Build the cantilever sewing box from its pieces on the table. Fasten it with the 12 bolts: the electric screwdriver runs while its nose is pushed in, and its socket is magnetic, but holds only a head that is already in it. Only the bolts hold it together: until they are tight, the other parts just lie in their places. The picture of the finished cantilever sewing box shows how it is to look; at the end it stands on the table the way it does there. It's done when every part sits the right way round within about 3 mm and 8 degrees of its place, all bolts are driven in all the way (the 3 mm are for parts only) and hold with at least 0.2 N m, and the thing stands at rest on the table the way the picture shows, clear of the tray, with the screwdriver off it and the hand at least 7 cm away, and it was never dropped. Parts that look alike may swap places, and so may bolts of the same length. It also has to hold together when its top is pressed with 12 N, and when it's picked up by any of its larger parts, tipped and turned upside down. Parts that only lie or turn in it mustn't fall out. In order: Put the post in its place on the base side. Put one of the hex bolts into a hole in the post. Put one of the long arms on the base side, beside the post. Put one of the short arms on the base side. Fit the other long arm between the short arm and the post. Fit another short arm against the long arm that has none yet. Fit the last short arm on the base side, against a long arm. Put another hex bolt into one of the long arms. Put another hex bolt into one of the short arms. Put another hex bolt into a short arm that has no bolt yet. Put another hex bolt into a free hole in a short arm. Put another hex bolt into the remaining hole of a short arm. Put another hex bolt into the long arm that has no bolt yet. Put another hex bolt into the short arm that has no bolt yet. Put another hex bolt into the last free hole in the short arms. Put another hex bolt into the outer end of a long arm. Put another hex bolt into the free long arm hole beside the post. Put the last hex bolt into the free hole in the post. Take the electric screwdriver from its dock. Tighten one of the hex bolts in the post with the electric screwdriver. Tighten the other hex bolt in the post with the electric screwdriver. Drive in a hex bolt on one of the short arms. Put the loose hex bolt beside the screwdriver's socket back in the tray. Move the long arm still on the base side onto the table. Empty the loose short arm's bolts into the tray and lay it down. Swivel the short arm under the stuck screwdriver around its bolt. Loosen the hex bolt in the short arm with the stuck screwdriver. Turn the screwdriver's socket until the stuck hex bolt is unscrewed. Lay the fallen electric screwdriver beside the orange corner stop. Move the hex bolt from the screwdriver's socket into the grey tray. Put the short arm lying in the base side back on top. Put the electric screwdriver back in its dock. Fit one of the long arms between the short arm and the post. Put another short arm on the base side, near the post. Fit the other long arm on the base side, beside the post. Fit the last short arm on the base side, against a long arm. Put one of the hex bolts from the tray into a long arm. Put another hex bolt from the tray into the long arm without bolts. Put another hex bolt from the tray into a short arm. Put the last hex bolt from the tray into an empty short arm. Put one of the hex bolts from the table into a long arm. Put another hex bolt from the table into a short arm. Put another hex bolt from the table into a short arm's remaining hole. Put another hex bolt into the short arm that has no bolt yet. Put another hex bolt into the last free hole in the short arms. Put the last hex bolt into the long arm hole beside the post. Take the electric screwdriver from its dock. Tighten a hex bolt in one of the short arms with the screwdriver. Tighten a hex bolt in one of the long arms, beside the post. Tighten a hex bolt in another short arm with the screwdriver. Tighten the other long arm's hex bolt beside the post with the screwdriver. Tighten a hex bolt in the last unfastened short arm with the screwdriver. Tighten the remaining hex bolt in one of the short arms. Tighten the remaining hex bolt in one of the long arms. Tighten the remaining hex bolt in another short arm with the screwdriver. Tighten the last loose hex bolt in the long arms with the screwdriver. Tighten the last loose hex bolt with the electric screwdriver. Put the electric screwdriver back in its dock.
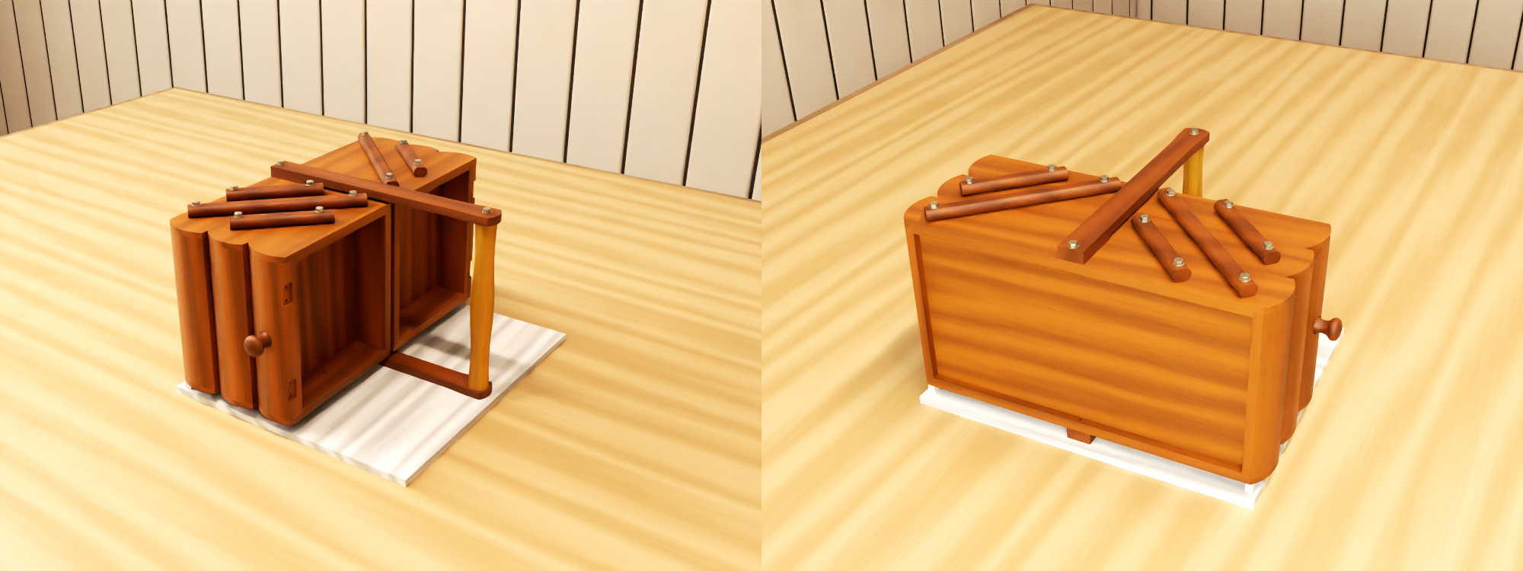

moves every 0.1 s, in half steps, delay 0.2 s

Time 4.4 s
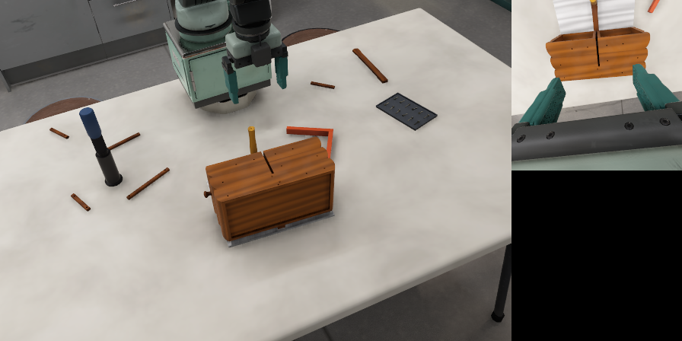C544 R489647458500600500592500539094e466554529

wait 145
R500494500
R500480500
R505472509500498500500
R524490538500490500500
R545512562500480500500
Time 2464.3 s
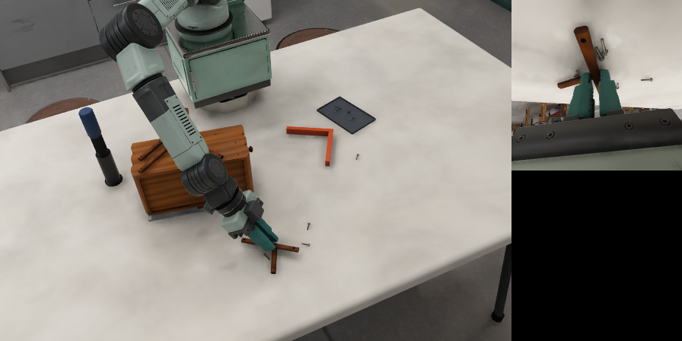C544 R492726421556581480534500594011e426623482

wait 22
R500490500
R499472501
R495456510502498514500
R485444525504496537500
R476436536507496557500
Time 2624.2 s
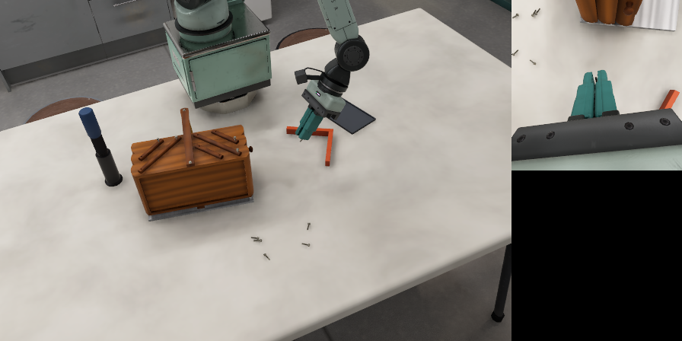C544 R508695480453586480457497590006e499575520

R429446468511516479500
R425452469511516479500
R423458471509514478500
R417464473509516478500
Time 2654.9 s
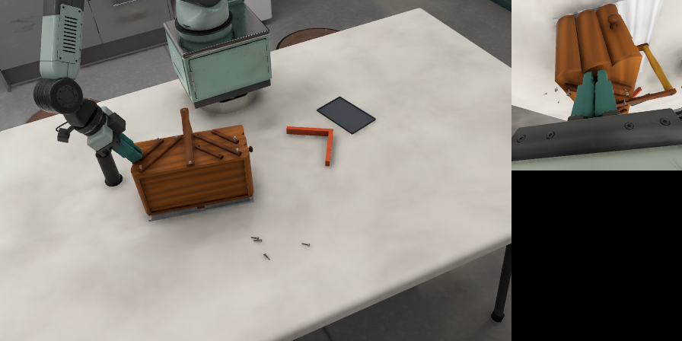C544 R416689462543589515483492598006e408581509

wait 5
R499502501497500500500
R499502501496500498500
hold
hold
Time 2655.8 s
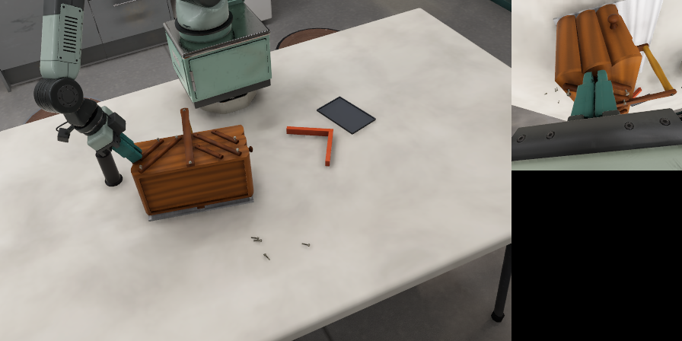C544 R416689462543589514483493598006e407580510

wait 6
R499502501499500501500
R497502503496500501500
hold
hold
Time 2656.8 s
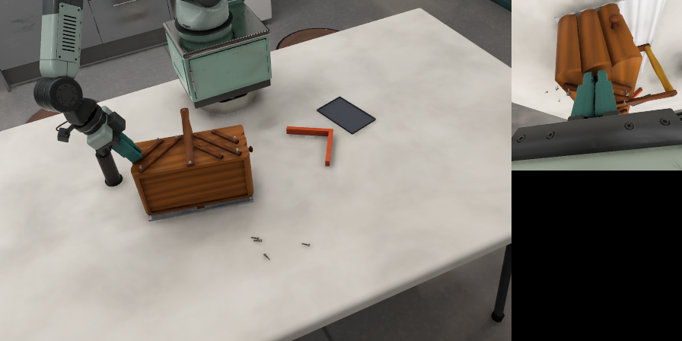C544 R416689462544589512483495598006e407580510

hold
hold
hold
hold
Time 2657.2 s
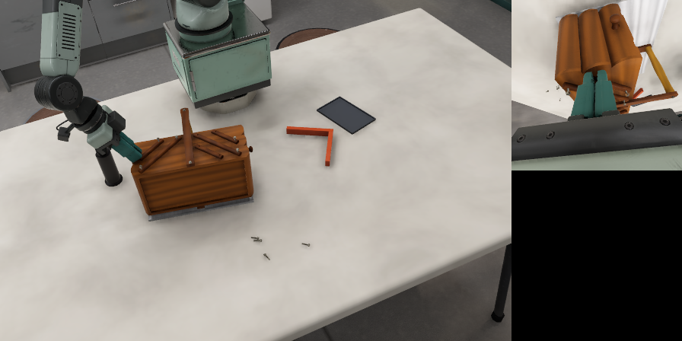C544 R416689462544589511483496598006e407580511

hold
R499502501501500501515
R499502501501500501507
hold
R500500500
hold
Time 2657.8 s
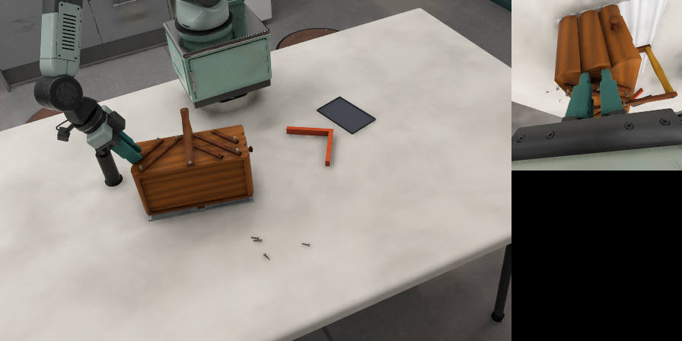C544 R415690462544589512483495598019e407580511

hold
hold
R500490500
R501472499
